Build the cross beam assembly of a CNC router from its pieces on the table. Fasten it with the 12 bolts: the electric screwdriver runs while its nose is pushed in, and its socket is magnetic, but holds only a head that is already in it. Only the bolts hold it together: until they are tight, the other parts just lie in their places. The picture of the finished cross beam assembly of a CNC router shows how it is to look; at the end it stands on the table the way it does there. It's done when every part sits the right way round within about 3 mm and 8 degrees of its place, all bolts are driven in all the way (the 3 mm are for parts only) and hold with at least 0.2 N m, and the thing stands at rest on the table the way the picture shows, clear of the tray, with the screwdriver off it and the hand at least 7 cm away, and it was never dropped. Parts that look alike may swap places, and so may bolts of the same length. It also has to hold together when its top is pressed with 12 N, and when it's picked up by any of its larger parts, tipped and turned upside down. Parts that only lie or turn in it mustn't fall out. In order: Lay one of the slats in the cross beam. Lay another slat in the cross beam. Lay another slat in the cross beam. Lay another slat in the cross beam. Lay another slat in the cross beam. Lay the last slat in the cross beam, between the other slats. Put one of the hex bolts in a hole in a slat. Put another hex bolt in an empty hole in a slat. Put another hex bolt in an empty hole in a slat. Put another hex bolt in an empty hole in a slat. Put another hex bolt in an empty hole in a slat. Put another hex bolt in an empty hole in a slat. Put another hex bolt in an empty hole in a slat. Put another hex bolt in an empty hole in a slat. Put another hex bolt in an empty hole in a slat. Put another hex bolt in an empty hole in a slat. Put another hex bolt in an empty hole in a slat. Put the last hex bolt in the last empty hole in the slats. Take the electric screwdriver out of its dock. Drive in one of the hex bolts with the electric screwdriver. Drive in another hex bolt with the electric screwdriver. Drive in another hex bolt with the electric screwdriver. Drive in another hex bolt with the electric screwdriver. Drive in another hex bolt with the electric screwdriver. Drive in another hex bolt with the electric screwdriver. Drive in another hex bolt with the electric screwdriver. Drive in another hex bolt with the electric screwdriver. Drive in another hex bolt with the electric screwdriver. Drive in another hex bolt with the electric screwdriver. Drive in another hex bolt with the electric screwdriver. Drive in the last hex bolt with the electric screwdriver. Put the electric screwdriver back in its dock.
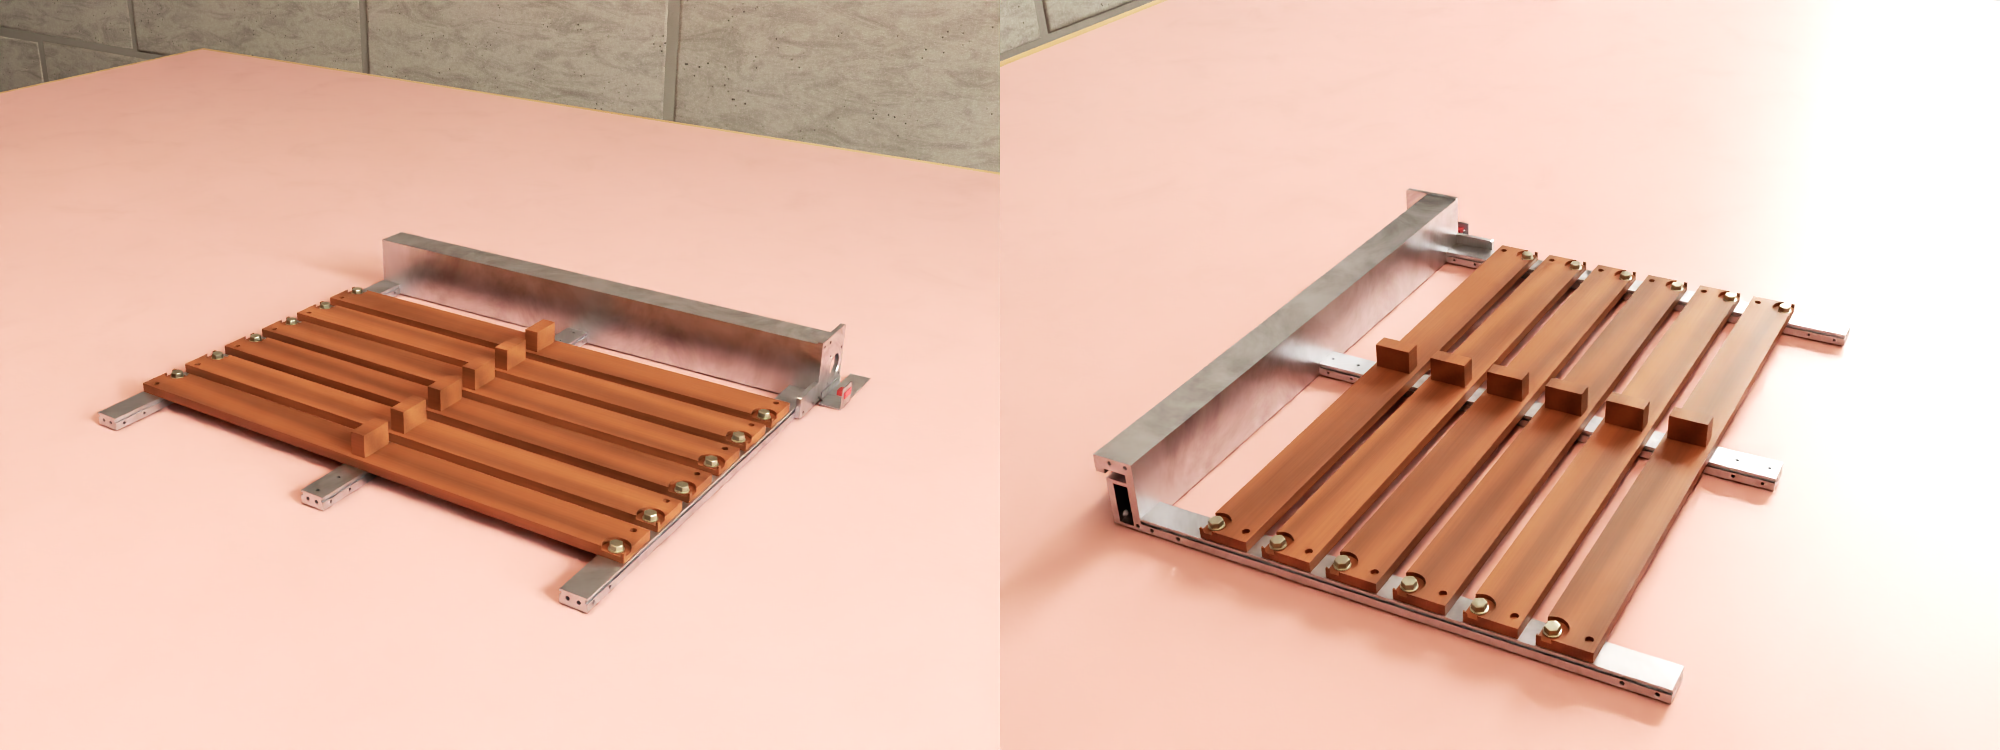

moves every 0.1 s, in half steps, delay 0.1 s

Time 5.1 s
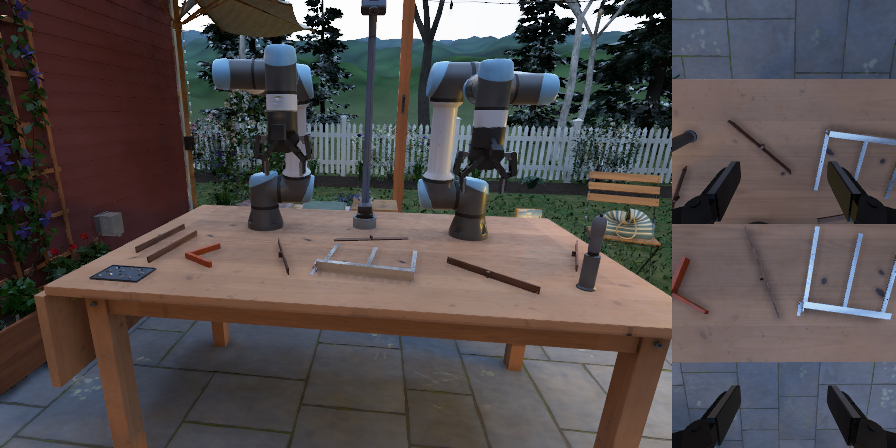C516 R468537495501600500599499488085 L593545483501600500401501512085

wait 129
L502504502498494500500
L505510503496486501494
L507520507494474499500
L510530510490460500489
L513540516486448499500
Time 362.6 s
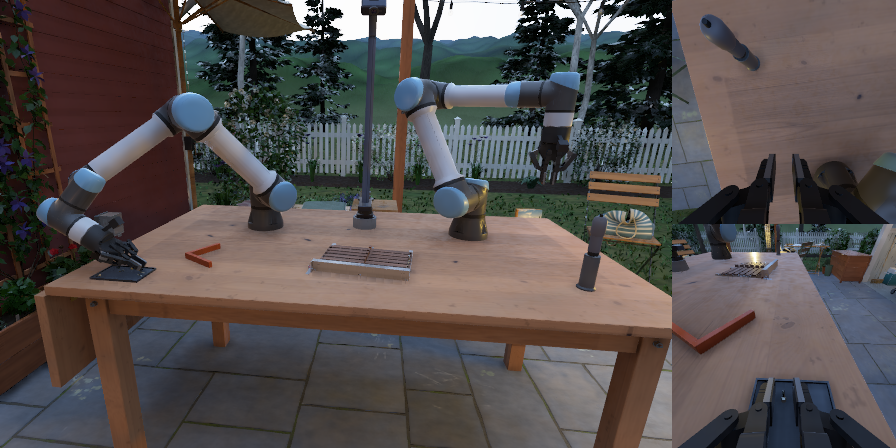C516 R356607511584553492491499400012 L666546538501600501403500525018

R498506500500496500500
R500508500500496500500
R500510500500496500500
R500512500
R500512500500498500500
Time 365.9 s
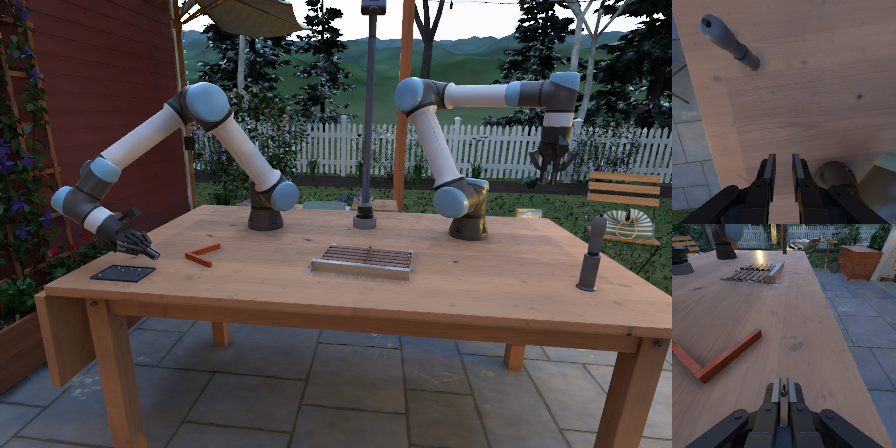C516 R372599514582558495494500400006 L666546538501600501403500525018

R608490523503502516500
R608494523503502518500
R606500521503502518500
R603502517503502518500
R603502519503502518500
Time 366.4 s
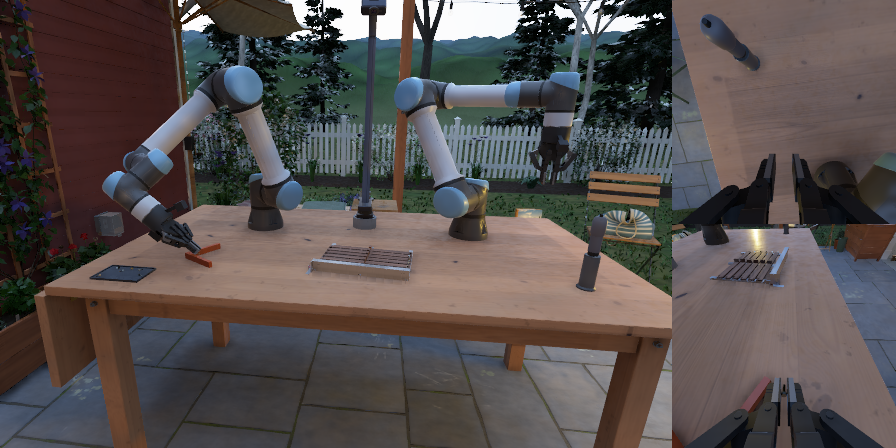C516 R401598520573569496492502400006 L666546538501600501403500525018

R604500521503502518500
R603500519503502516500
R601500520501502516500
R601500520501502516500
R603500519501504516500
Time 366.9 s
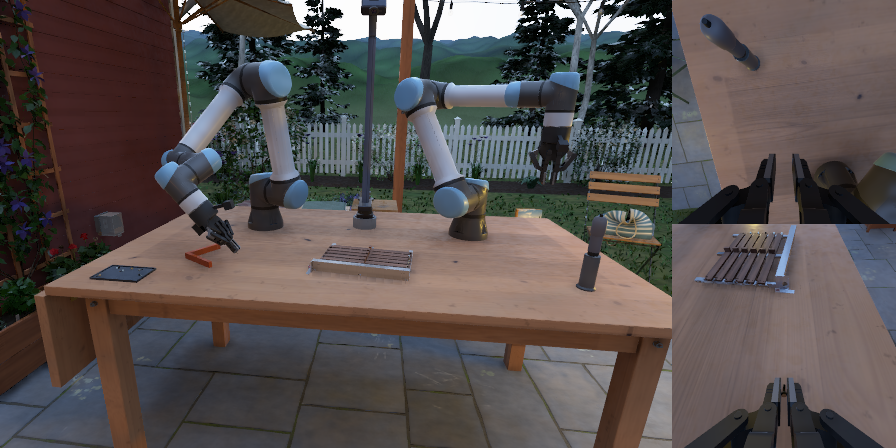C516 R427598524562578497491504401006 L666546538501600501403500525018

R605500517503504516500
R605500517503502516500
R605500517501502516500
R607500519501504516500
R605500519501504516500
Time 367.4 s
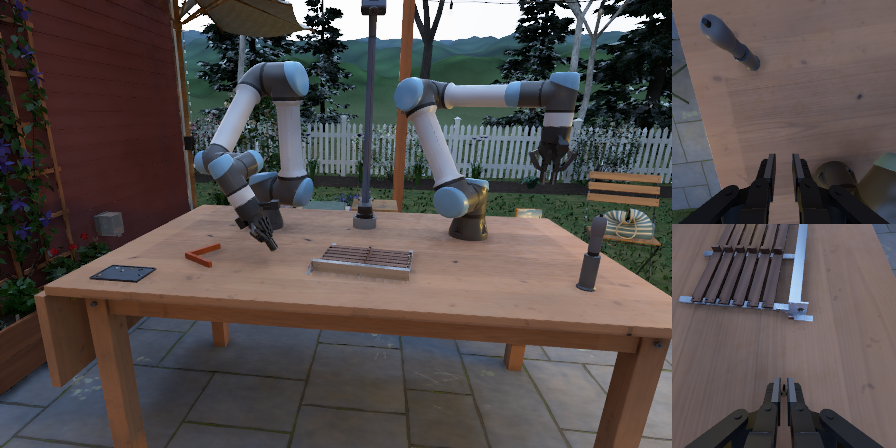C516 R456598529549587498488505401006 L666546538501600501403500525018

R604502521501502514500
R603500519501502514500
R601500518503502516500
R603500519503502516500
R605500519501504516500
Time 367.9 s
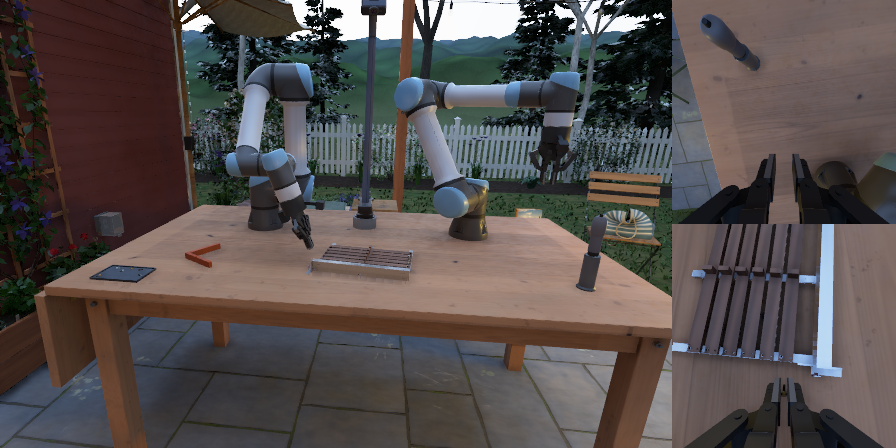C516 R487599535533594500484505401006 L666546538501600501403500525018

R605500519501504514500
R605500517501502514500
R605500519501502516500
R605498519501502516500
R608498521501502514500
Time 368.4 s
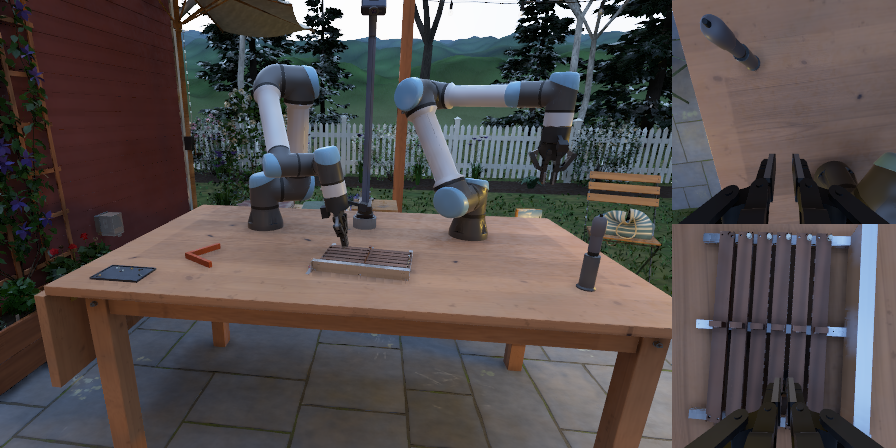C516 R512599540519598500481504402006 L666546538501600501403501525018

R608500521501504514500
R607498519501504516500
R603498517501502516500
R603500519501502514500
R599506518501502514500
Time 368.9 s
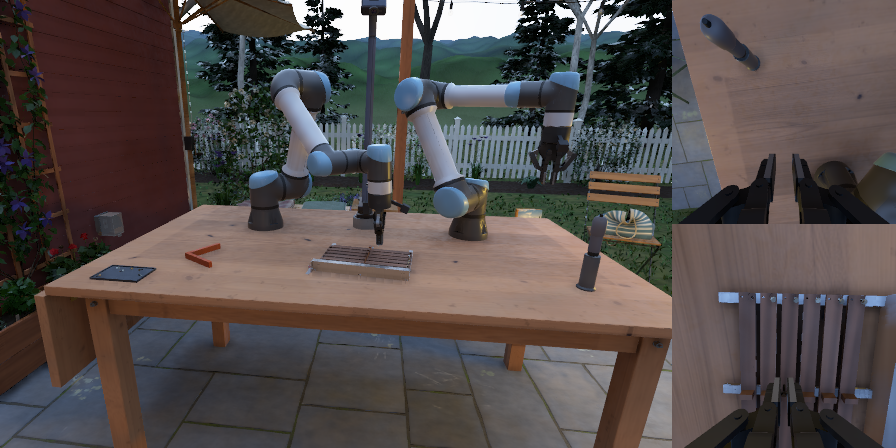C516 R544598546502600501478502403006 L666546538501600501403501525018

R592514515500502512500
R578522512501502508500
R559530511501502506500
R540530509
R521524502500500500500
